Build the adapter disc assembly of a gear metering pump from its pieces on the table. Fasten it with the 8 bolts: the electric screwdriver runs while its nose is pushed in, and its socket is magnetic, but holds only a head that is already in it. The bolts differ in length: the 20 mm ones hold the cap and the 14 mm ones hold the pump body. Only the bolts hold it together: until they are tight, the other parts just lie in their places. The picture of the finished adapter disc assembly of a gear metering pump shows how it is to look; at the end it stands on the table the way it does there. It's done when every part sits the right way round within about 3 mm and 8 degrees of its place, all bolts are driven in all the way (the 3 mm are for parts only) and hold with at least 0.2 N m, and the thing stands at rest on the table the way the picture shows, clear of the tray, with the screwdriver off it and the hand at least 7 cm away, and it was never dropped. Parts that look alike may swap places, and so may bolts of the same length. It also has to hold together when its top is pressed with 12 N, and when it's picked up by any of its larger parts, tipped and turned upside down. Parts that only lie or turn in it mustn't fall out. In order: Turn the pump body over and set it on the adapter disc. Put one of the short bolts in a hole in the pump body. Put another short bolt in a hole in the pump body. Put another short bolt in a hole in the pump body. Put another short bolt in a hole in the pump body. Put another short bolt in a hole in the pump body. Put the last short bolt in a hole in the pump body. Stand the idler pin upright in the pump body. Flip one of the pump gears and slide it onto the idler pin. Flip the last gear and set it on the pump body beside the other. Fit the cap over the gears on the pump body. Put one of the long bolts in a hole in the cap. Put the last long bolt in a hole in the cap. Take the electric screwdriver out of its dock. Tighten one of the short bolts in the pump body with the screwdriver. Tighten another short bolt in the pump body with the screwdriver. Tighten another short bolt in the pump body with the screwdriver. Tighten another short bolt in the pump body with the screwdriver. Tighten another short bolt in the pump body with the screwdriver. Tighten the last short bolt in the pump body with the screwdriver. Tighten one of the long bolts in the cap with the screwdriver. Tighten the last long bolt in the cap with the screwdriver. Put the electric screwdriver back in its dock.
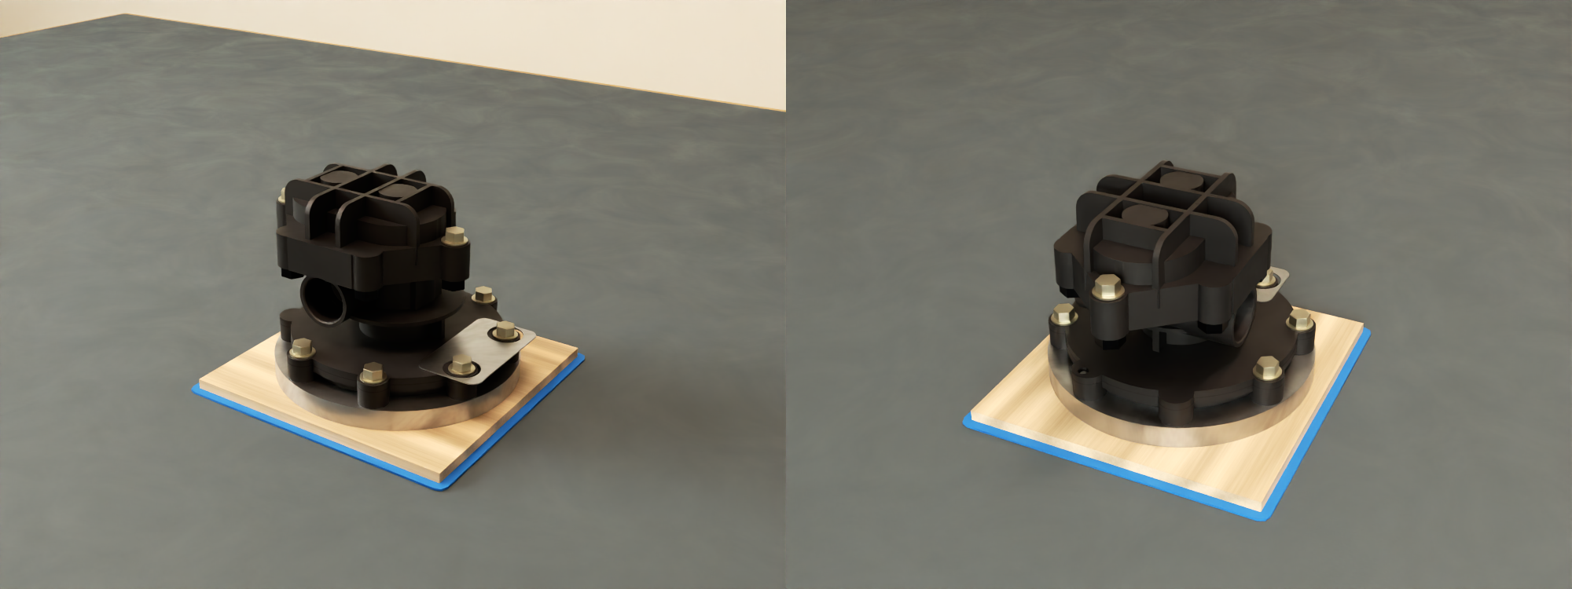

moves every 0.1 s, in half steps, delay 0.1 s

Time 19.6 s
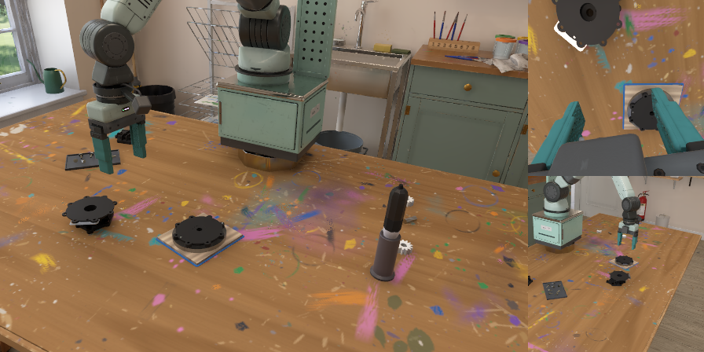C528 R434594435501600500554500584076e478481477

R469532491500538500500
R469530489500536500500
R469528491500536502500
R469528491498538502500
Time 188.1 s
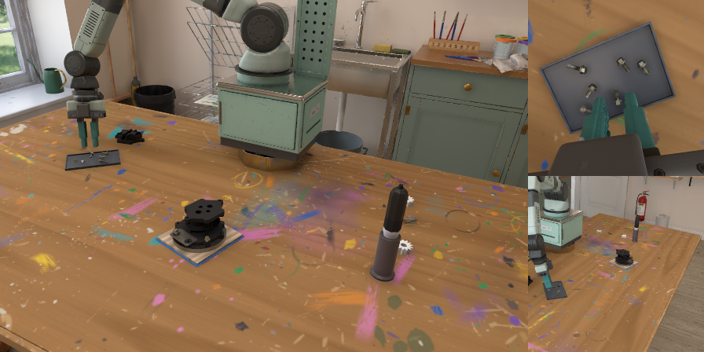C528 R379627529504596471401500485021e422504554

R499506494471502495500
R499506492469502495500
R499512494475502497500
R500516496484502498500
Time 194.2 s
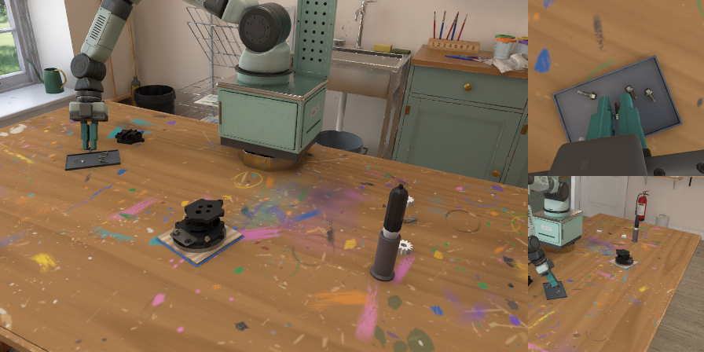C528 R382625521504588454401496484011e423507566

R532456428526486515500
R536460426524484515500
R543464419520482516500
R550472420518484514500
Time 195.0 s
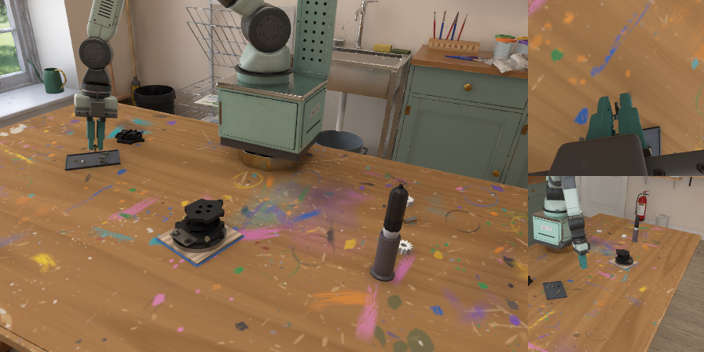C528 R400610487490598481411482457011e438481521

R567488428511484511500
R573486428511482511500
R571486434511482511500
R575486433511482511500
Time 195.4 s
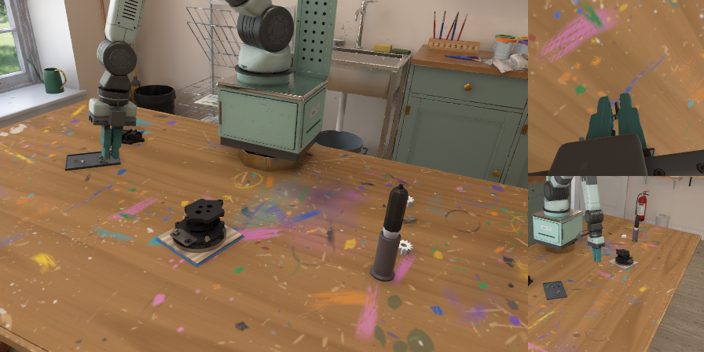C528 R416608471484598487419479445011e454477500

R575486433511484511500e612496419
R578488437513484509500
R580490437513482509500
R578490439513482509500
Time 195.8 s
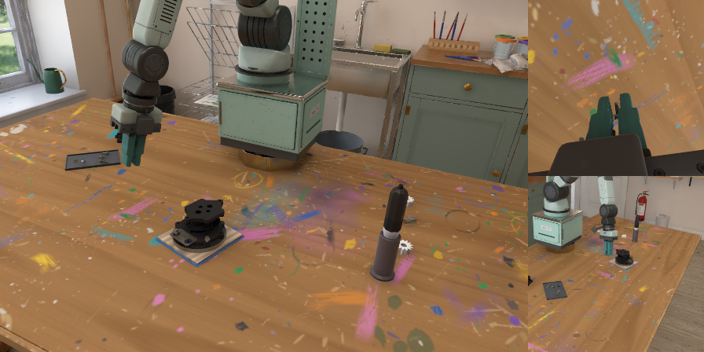C528 R432605457477597493429479433011e477475483

R578488441513482509500
R582486441513482509500
R584488444515482508500e612520476
R587488448515482508500
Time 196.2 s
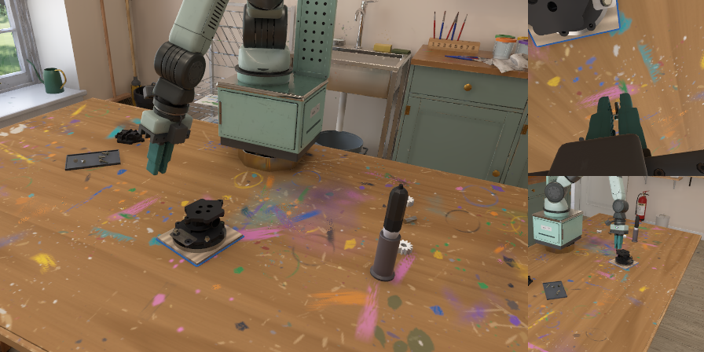C528 R450602444471596499440482422011e501478474

R583494453515484510500
R578502457515484512500
R572518464518486516500
R567534470518486520500
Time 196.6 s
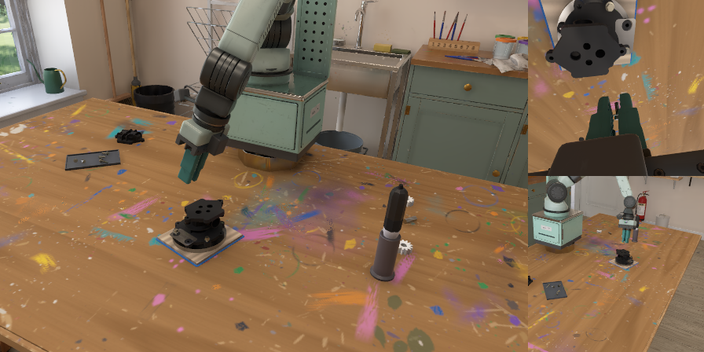C528 R468601434464593506452487413011e523484471

R556546480519486524500
R549554485521488526500
R541560487519490524500
R533562492517492522500e559600487
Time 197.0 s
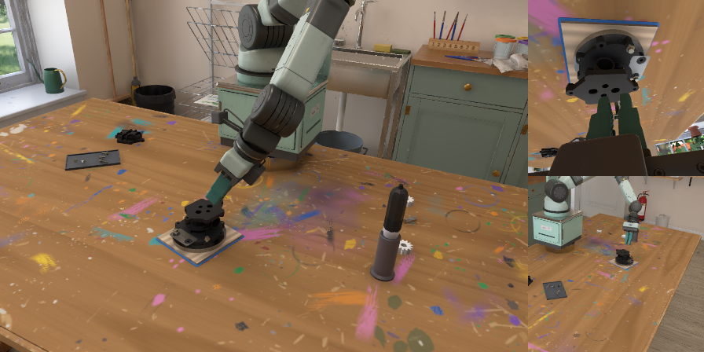C528 R481610429447583515463493408011e542501467

R518554496514494517500
R506548497509496511500
R496536500505498506500
R494526503
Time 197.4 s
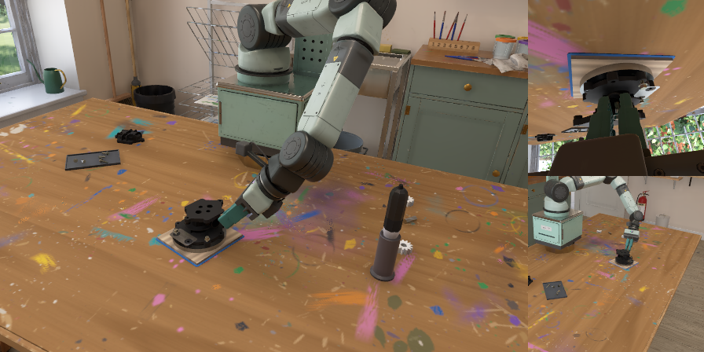C528 R486622428436574521468499405011e550519464

R494516503
R496508502
R500504500
R500502500
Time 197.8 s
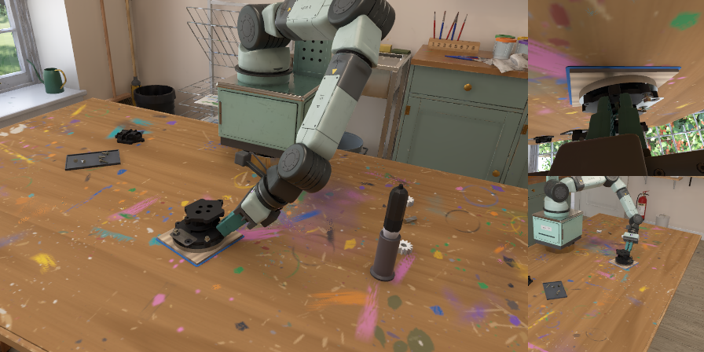C528 R485626428435573521468499405011e550523463

hold
hold
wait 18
R502502500
R502504498
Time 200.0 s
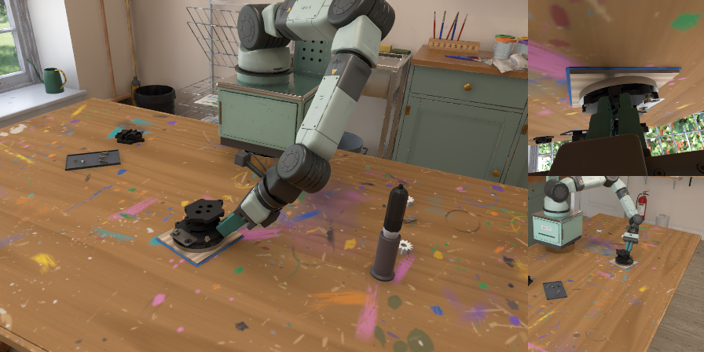C528 R485626428435573521468499405011e550523463

R502504498
R500504500
R500506500
R500506500
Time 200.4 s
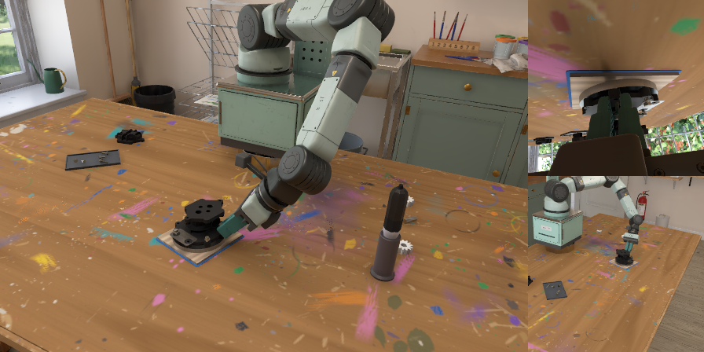C528 R485627428435573521468499405011e550524463

hold
R500500498
hold
R502500500
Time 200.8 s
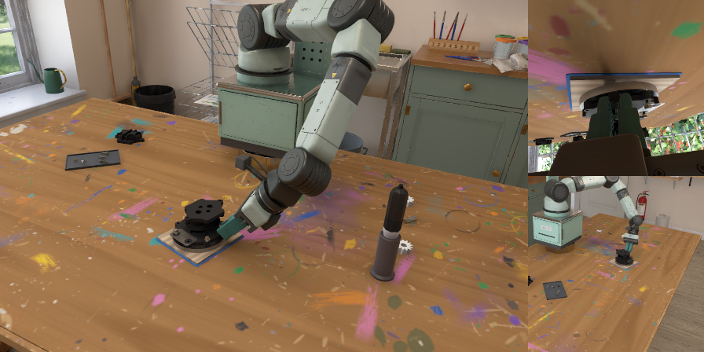C528 R485628428435573521468499405011e550524463

R502500502
R502500504
R500500504
R498500504
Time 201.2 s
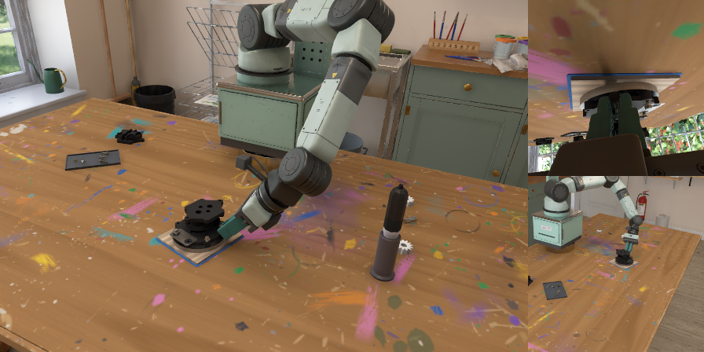C528 R485628428435573521468499405011e550524463

R496500500
hold
R498500496
R500500496
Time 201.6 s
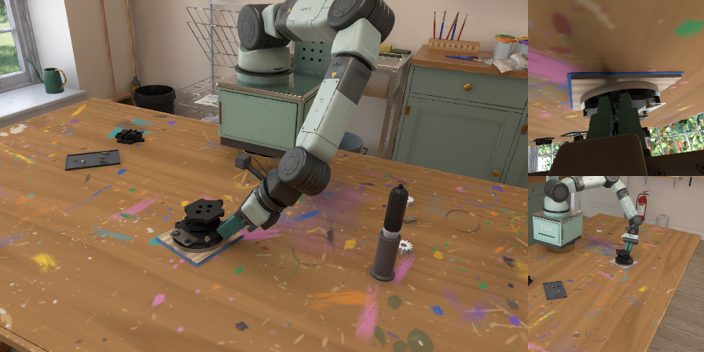C528 R485628428435573521468499405011e550524463

R502500500
hold
R500502502
R500504500
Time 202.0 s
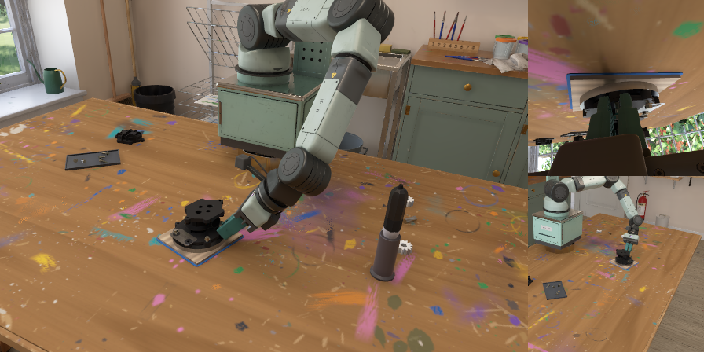C528 R485628428435573521468499405011e550524463

R500506500
R500508500
hold
hold
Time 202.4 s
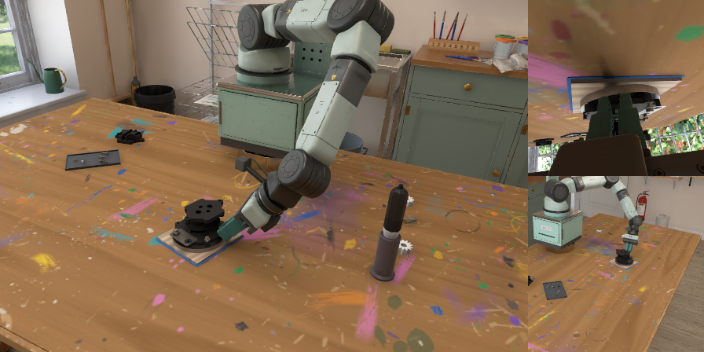C528 R485629428435573521468499405011e550525463

hold
hold
hold
R500500500502500502514
R500500500502500502505
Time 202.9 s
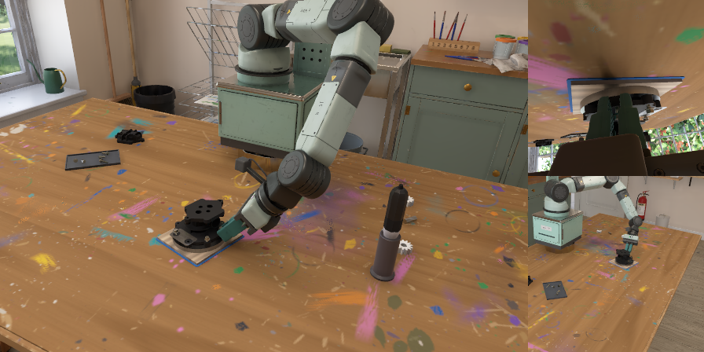C528 R485629428435573521468499405011e550525463

R500500500500500500500
hold
hold
hold
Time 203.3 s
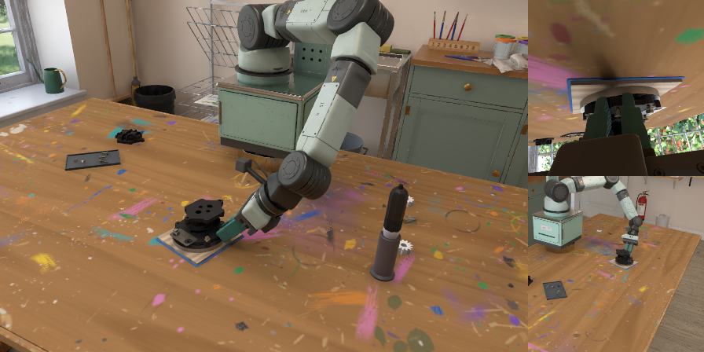C528 R485629428435573522468499405016e550526463

hold
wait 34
R502498500
R502496498
R506488497
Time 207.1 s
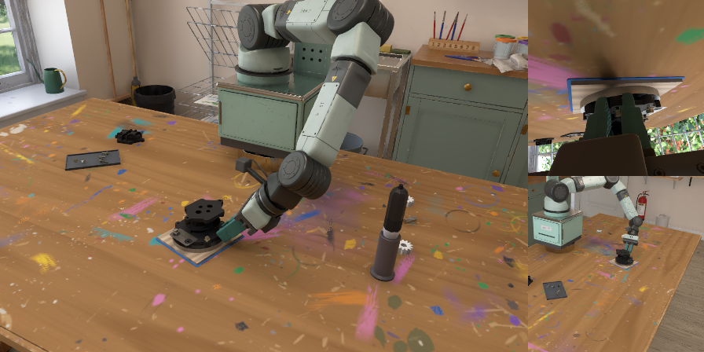C528 R485629428435573522468499405016e550526463

R512474497
R512458499496504500505e514470515
R508440499492508501500
R504422498490512501500
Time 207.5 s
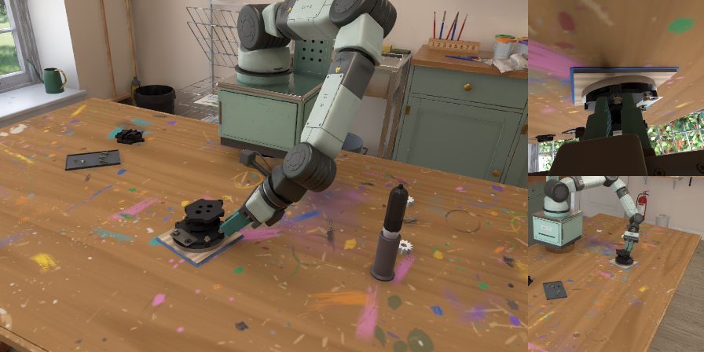C528 R487624428435573522467498406016e551521464

R494408499486518502500
R488400499482522502500
R486398504482522502500e497432530
R484400502482522502500
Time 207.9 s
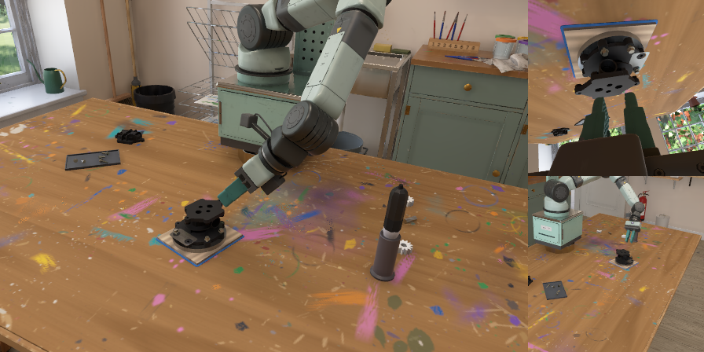C528 R486604427437575522455488411021e551507469

R480400500480524502500
R476402501480526504500
R476410505482526504500
R471426509482526502500
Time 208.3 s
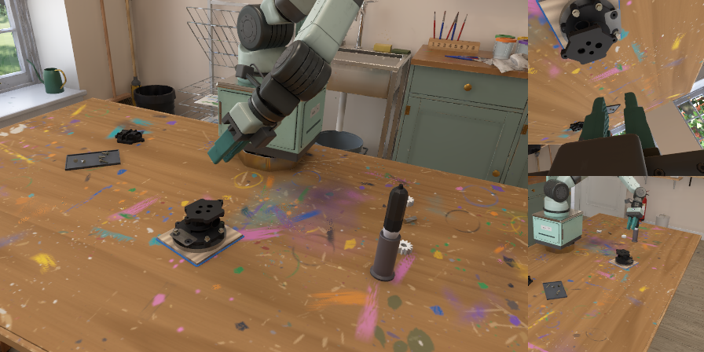C528 R482582428440577521441475424021e548493476

R463444514480526502500e490470517
R456466519478528502500
R450484524478530502500
R443496528480530504500
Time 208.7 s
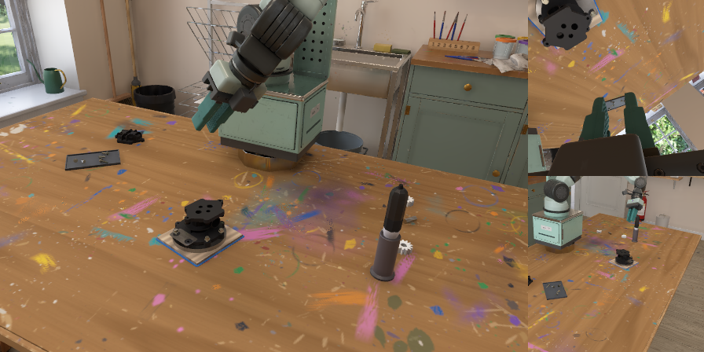C528 R474569430443579521427463442021e545485480

R443502530480530504500
R443502532478530502500
R443500530480530502500
R443500530480532502500e479498488
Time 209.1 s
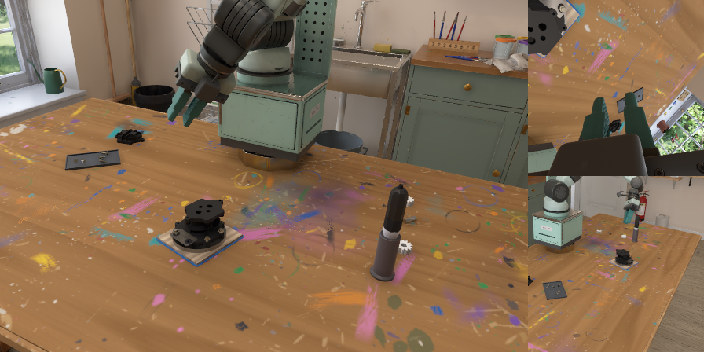C528 R462569437446582521417454467021e540483479

R445500532480530502500
R446502536480532502500
R445502534482532502500
R444502536482532504500
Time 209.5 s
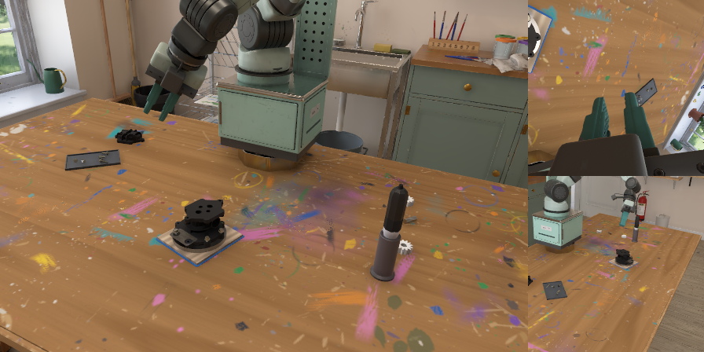C528 R449569444450584521413450496021e535482477

R442500541482532504500
R442500541482532502500
R444500542482532502500e463496492
R446500542482532502500
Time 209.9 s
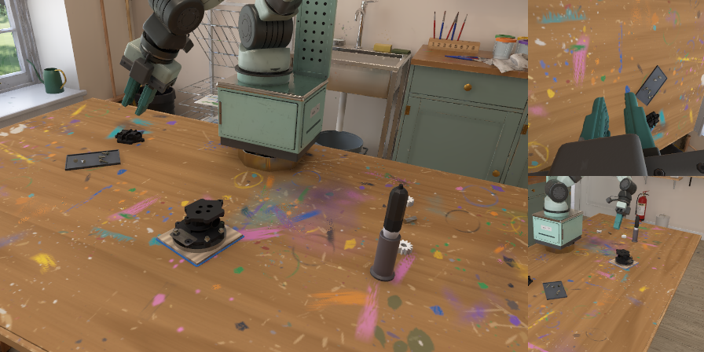C528 R436570453454586521417450524021e526481475

R448500542484532502500
R448500544484532502500
R449500546484532504500
R451502546484534504500
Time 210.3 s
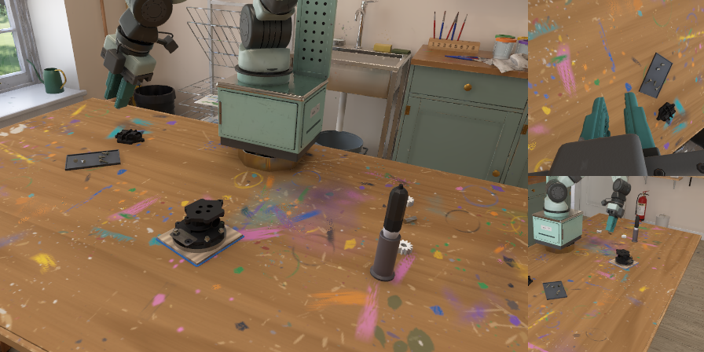C528 R425570462458588521427454550021e517480474

R453502545484534502500
R453502545484534502500
R455502545486534504500e457504495
R455500547486534504500
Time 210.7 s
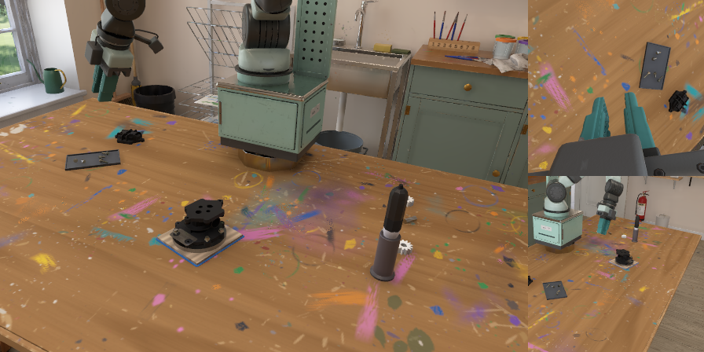C528 R414570472462590520443460572021e507479473

R453498549486534502500
R453498549486534502500
R455500551486536504500e452506501
R457500551486536504500
